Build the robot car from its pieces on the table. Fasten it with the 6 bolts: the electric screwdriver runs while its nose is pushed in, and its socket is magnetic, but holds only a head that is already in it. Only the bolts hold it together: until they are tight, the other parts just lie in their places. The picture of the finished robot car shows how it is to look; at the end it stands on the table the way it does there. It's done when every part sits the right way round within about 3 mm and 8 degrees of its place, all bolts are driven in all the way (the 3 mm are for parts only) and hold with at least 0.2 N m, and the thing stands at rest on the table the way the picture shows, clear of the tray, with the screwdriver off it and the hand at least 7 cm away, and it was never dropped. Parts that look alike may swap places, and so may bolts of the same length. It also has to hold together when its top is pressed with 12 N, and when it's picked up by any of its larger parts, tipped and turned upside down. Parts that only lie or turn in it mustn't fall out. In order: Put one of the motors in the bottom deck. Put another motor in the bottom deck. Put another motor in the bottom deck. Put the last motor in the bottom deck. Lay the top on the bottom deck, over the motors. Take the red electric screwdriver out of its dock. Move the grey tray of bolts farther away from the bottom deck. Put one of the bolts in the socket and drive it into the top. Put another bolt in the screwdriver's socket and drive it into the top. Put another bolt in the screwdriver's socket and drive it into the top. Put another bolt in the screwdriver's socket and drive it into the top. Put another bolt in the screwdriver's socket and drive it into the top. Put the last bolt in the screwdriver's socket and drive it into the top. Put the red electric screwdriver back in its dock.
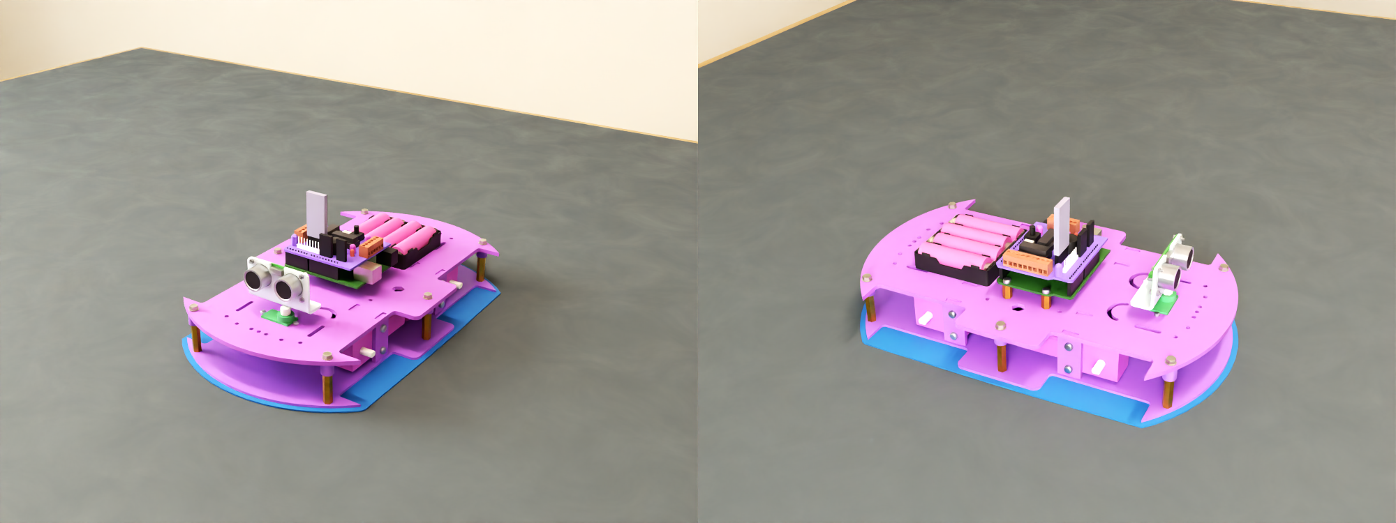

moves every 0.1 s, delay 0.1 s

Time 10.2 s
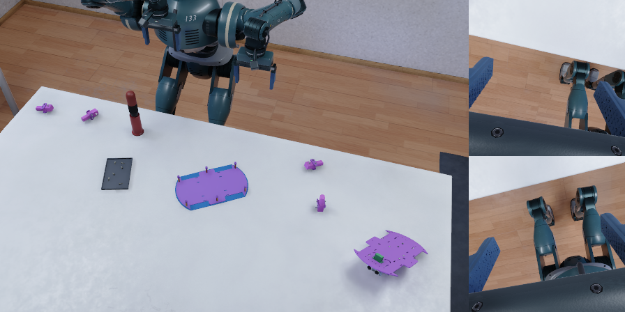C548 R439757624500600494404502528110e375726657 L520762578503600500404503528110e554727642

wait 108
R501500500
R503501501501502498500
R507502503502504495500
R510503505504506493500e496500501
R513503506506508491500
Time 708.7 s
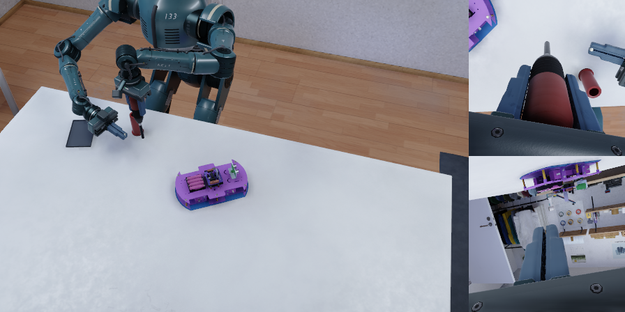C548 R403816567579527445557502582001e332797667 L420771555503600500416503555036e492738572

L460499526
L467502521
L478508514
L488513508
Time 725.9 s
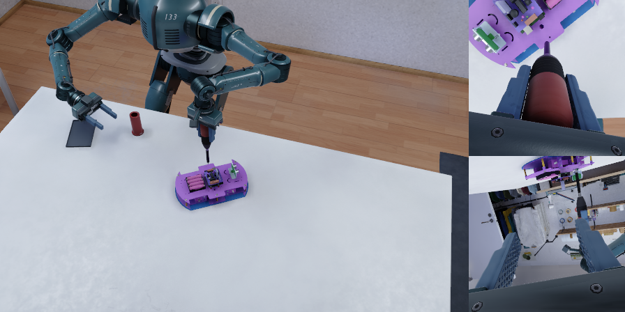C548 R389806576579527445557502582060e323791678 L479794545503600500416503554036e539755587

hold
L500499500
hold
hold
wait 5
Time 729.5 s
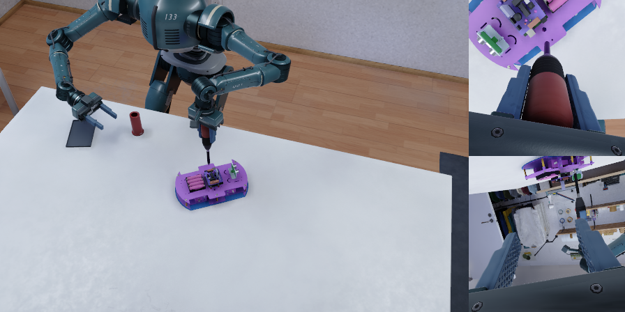C548 R389806576579527445557502582060e323791678 L480793544503600499416503555036e539755587

hold
hold
hold
hold
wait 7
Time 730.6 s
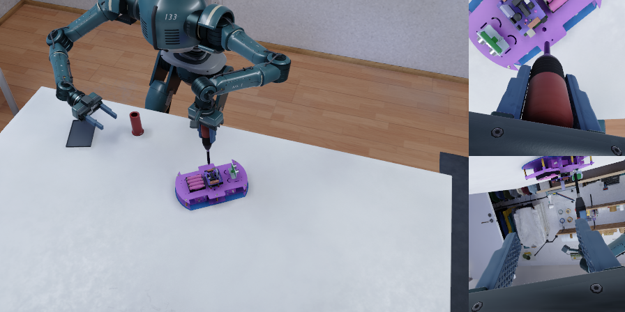C548 R389806576579527445557502582060e323791678 L480793544503600499416503555036e539755587

hold
hold
hold
hold
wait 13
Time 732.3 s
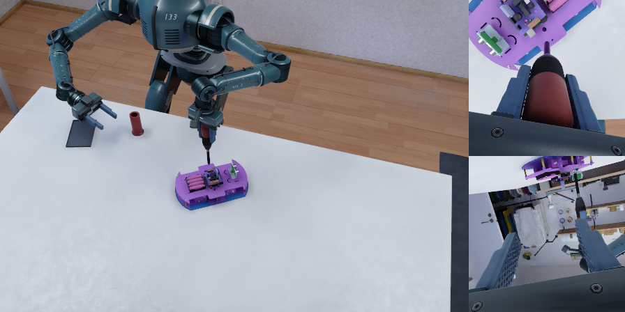C548 R389806576579527445557502582060e323791678 L480793544503600499416503555036e539755587

hold
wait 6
L498499500
L495501501
L493503502
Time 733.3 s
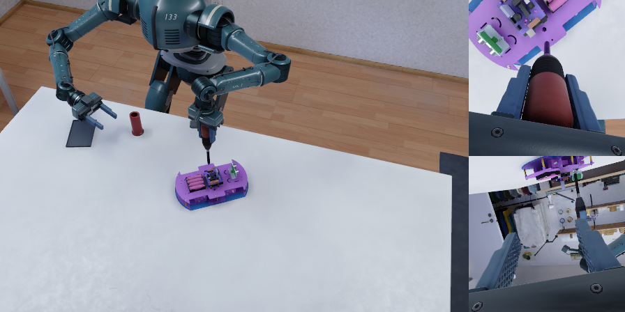C548 R389806576579527445557502582060e323791678 L479793544503600499416503555036e539755587

L495506502
L497507501
L499505500
L499502500
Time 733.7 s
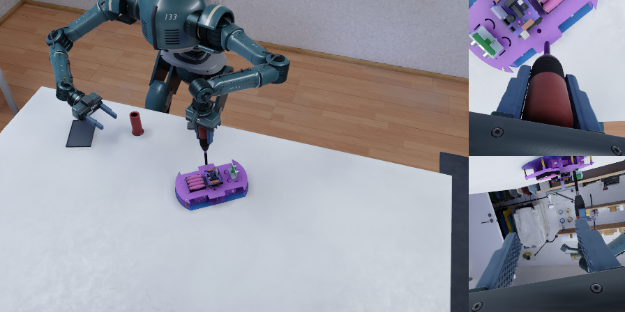C548 R389806576579527445557502582060e323791678 L477796545503600499416503555036e538755587

L500501500
hold
L500500501
L500501501
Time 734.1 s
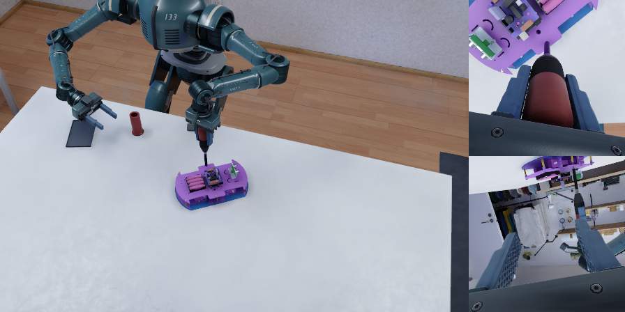C548 R389806576579527445557502582060e323791678 L477797545503600499416503555036e538755587

L500501501
L499501501
L499501500
hold
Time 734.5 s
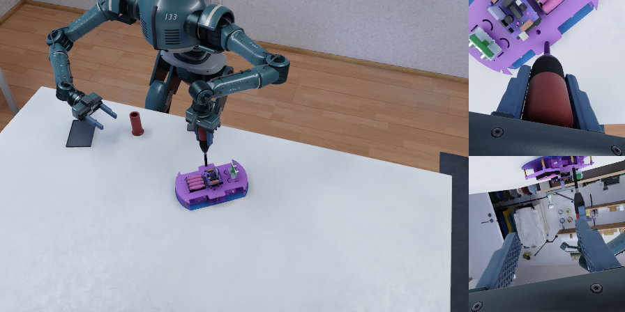C548 R389806576579527445557502582060e323791678 L477798545503600499416504554036e538756587

L500501499
hold
L501501499
L501501500
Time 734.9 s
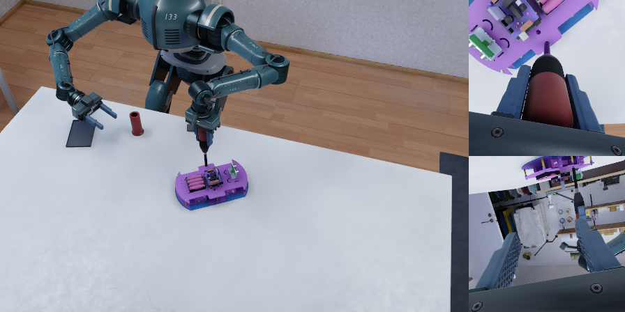C548 R389806576579527445557502582060e323791678 L477798545504600499416503555036e538756586

L501500501
hold
L500500501
L499500500
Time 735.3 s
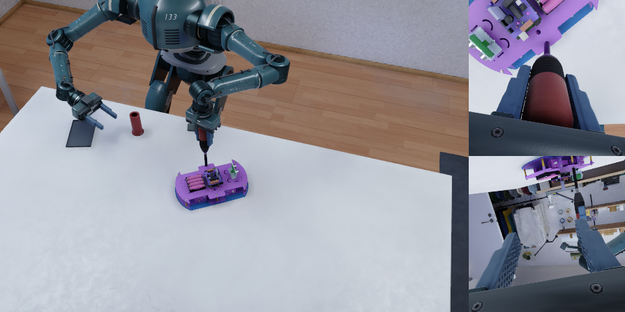C548 R389806576579527445557502582060e323791678 L477798545503600499416503555036e538756587

hold
hold
L500501500
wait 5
Le494536497
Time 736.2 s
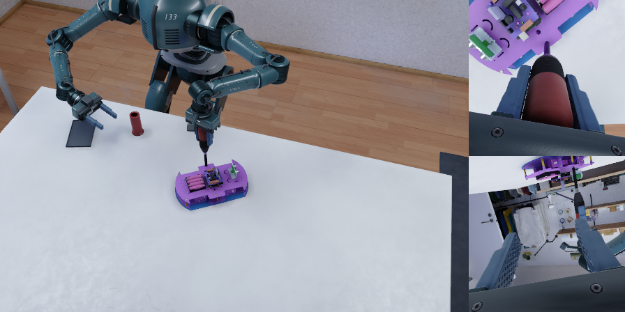C548 R389806576579527445557502582060e323791678 L477798545503600499416503555036e538756587

Re501499500
Le496522499
L501501500
L500505501
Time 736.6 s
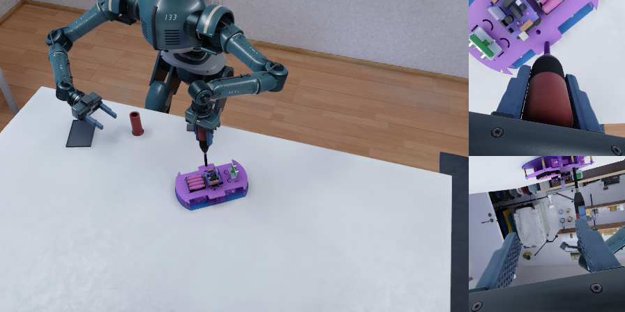C548 R388805576579527445557502582060e323790678 L477798545504600499416503555036e536764586

L500505500
L500506500
hold
hold
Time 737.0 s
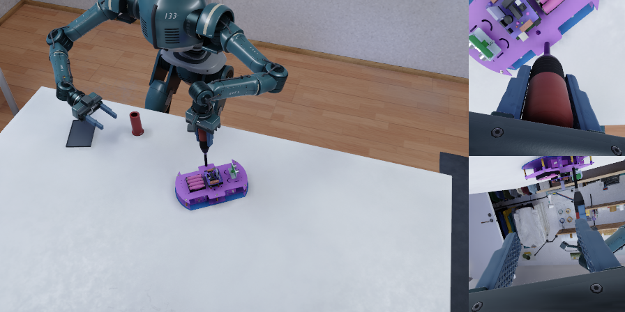C548 R389806576579527445557502582060e323791678 L477799545503600499416503555036e537765586

L500504501
R500500500
L500504500
hold
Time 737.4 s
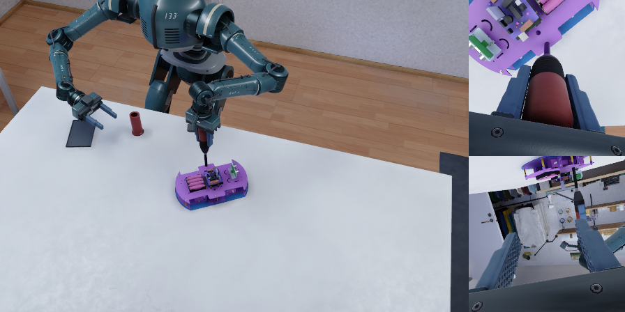C548 R389806576579527445557502582060e323791678 L477799545503600498416504555036e537765586

L500505500
hold
L500504500
hold
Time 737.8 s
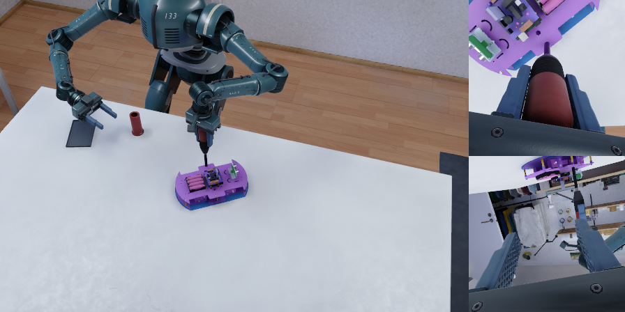C548 R389806576579527445557502582060e323790678 L477799545503600498416504555036e537765586

L500504500
hold
hold
L500505500
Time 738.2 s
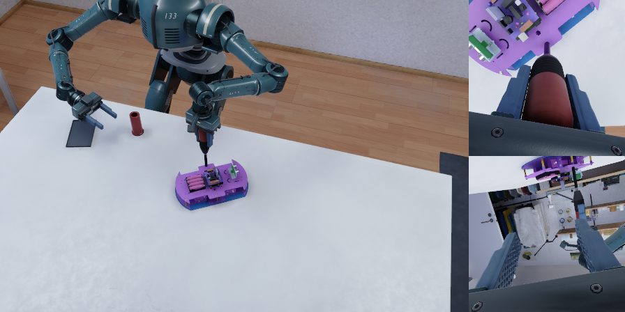C548 R389806576579527445557502582060e323791678 L477799545503600499416504555036e537765586

hold
L500504500
hold
hold
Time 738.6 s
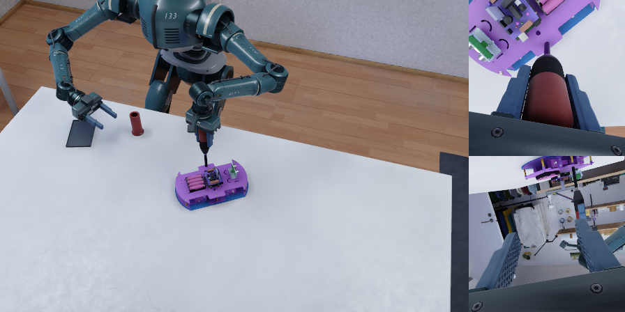C548 R389806576579527445557502582060e323791678 L477799545503600499416504555036e537765586

L500504500
hold
L500505500
hold
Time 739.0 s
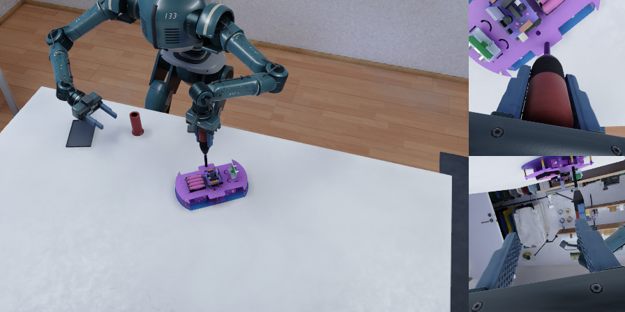C548 R389806576579527445557502582060e323791678 L477799545503600499416504555036e537765586

hold
hold
hold
hold
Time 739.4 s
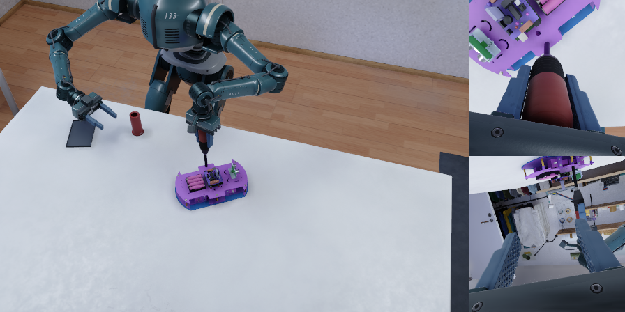C548 R389806576579527445557502582060e323791678 L477800545503600499416504555036e537765586

hold
hold
hold
hold
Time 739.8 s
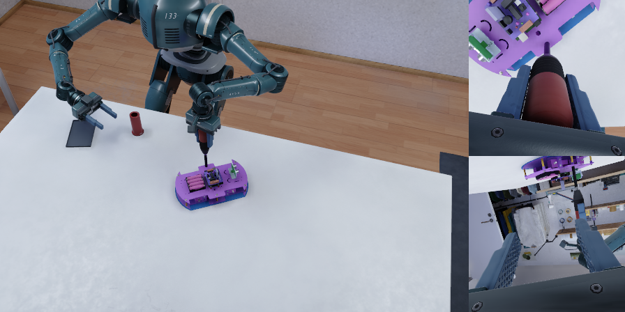C548 R389806576579527445557502582060e323791678 L477800545503600499416503554036e537765586

hold
Le491531499
hold
hold
hold
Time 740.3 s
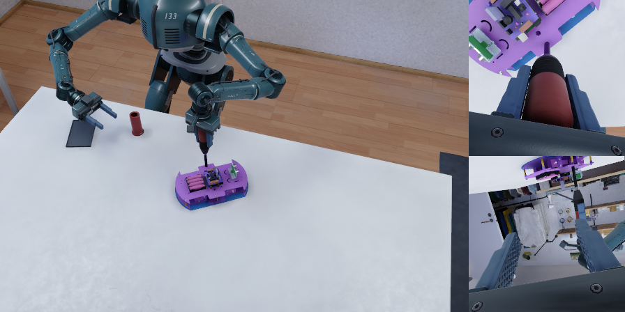C548 R389806576579527445557502582060e323791678 L477800545504600498416504555036e534772586

hold
hold
hold
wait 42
L500498501
